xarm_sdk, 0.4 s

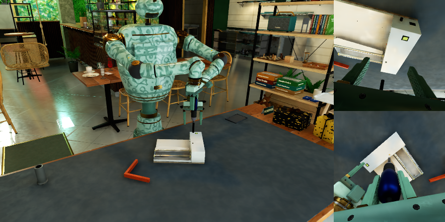R 524 -1 1053, 1 0 -100, 51 -86 0, 35. L 448 56 914, 42 -28 -87, 56 83 1, 80. Base. Camera 1418 -707 1505, -79 48 -39, 52 85 0
right.set_servo_cartesian([524.1, -0.9, 1053.4, 179.9, -0.3, 30.4])
right.set_gripper_position(267)
left.set_servo_cartesian([448.3, 55.8, 914.1, 179.7, 30.1, 145.9])
left.set_gripper_position(618)
base.move(0.0, 0.0, 0.0)

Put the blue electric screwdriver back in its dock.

right.set_servo_cartesian([523.9, -0.9, 1054.4, 179.9, -0.3, 30.5])
right.set_gripper_position(188)
left.set_servo_cartesian([448.1, 55.7, 914.2, 179.6, 30.1, 145.9])
base.move(0.0, -0.2, 0.0)
